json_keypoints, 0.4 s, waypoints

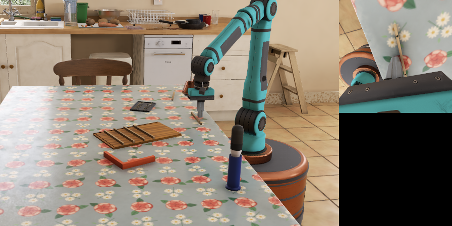R 531 66 782, 0 0 -100, 87 -50 0, 0. Base. Camera 1953 1412 1395, -65 -70 -30, -74 67 3
{"arm": {"points": [531.5, 66.2, 902.2, 522.3, 71.4, 782.2, 539.6, 61.4, 782.1]}, "base": [0.0, 0.0, 0.000]}

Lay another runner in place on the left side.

{"arm": {"points": [543.4, 60.1, 911.7, 524.8, 70.8, 791.8, 561.1, 49.8, 791.6]}, "base": [-0.1, -0.1, 0.000]}
